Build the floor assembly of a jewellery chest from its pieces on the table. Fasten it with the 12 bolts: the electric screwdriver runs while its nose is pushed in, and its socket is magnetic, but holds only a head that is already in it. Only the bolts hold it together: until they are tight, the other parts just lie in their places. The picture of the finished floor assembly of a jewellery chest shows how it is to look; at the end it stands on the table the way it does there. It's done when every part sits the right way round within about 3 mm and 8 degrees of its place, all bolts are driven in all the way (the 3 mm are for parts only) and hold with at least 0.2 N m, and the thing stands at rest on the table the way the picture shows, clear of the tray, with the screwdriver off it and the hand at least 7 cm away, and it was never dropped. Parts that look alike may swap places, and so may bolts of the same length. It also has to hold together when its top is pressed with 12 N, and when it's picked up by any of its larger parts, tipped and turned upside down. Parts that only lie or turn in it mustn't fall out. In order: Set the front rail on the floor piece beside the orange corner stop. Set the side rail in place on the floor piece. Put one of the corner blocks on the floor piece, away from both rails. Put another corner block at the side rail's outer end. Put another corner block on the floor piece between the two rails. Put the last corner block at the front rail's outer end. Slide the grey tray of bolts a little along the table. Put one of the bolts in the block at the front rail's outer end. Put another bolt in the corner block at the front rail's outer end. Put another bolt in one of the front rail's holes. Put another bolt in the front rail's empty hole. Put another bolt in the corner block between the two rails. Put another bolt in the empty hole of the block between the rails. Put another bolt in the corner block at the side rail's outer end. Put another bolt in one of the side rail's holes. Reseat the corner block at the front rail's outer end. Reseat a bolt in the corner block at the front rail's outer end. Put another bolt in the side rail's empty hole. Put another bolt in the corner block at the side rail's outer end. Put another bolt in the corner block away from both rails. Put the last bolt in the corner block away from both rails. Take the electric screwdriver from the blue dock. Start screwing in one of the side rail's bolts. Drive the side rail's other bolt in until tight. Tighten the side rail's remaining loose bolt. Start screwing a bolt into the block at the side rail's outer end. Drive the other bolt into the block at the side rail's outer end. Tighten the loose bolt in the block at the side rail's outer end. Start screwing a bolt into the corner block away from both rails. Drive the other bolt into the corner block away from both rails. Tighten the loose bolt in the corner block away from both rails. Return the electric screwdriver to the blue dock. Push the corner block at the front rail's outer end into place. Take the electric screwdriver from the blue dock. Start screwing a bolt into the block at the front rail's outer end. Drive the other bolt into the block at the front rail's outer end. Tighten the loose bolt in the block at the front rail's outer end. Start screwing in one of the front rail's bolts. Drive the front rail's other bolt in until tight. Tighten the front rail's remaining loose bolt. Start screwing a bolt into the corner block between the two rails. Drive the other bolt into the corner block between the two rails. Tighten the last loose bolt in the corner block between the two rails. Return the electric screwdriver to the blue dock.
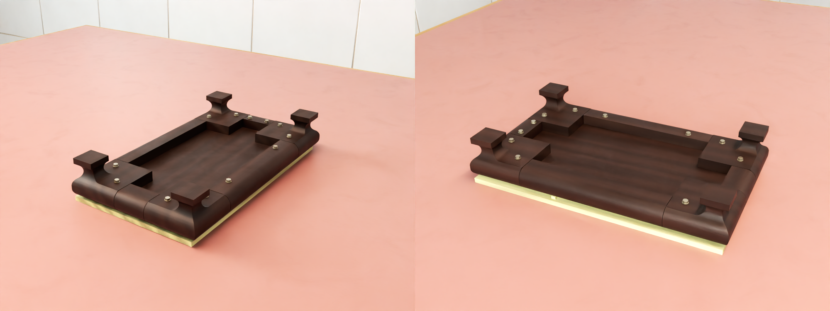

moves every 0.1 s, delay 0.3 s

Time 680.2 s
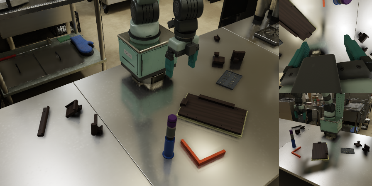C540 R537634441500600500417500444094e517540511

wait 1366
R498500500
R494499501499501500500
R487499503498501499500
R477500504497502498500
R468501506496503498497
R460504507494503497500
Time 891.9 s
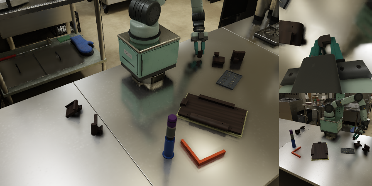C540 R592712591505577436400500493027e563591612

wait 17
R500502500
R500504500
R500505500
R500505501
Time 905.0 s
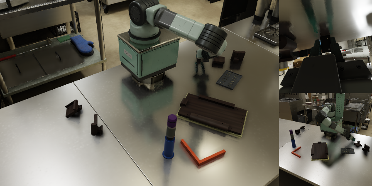C540 R592713588495565576400500493027e572625483

R519481480490503500500
R526483472486504500500
R531488466484505500500e503452518
R532491461482506501500
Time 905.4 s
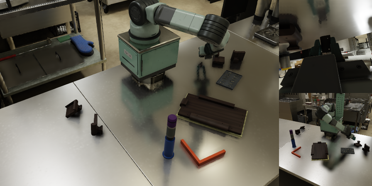C540 R597706583497572570400500496027e573610486

R532494457482506501500
R530495455482506501500e502466523
R525496453482506501500
R521497453482505502500e502477521
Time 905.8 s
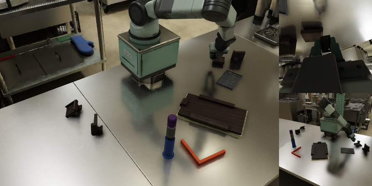C540 R611701567502587550400499504027e574591494

R520498451482505502500
R518499450482506502500e504488517
R515499449483506503500
R512500449484505503500
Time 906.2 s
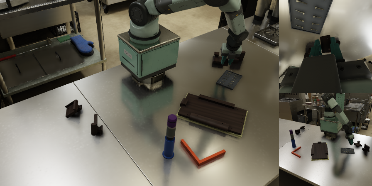C540 R622700546503597525401500513027e575581503

R510500447483505504500
R508500447484505504500
R505501446484505504500
R502503446484505504500e507508504
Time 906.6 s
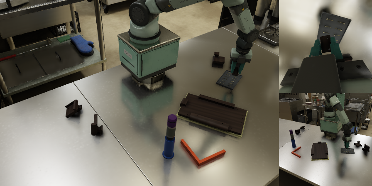C540 R628699523499600500402500522027e577579509

R499503447485504504500
R496503448486504505500
R493503447485505505500
R491504447485505505500
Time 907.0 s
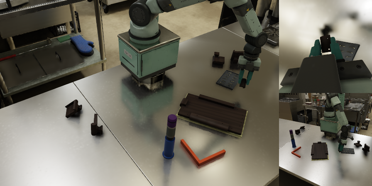C540 R629700497492596475404500530027e579582511

R490505448486504505500
R487506448487504506500
R485508451487505505500e505521493
R484509455488504505500
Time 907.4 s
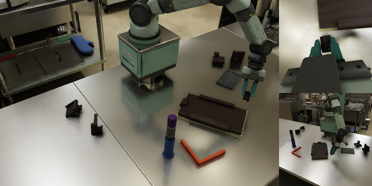C540 R626701477484589458407500536027e583588511

R486510465491503504500
R490510474493502503500
R494508484496501502500
R496505492498501501500
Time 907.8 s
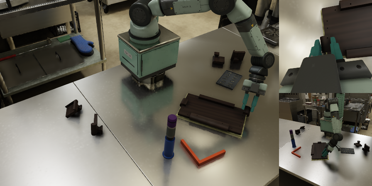C540 R620705457475580445409500542027e585597508

R498503497
hold
hold
hold
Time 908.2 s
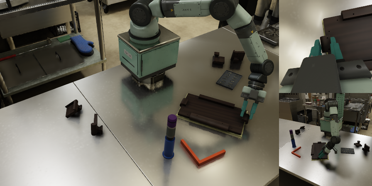C540 R619708452472577442410500543027e586601508

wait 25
R500501500
R499503499499500500500
R499505499
R499507500
R499506500
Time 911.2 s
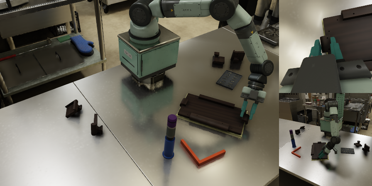C540 R619708452472576442410500543027e586601508

R498504501
R498502501
R498501501
R498501501
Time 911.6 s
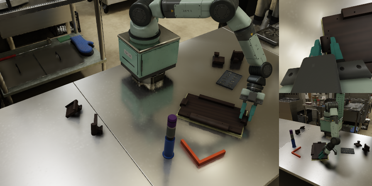C540 R618711453472576441410500543027e587603508

hold
R499500501500500500500
hold
hold
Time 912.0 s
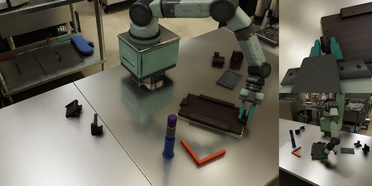C540 R617711453473576441410501543027e587603508

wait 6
R500500500500500500515
R500500500500500500511
hold
hold
hold
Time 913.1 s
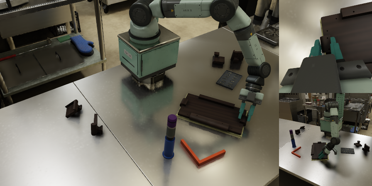C540 R617711453473576441410501543035e587602508

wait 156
R500499501
R501496502
R501491505501500500500
R502486511
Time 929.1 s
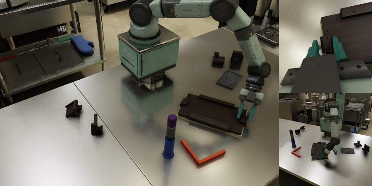C540 R617711453473576441410501543038e587602508

R502482518502499499500
R502480529504499498500
R501481537506499497505
R501484545507498497500e492471510
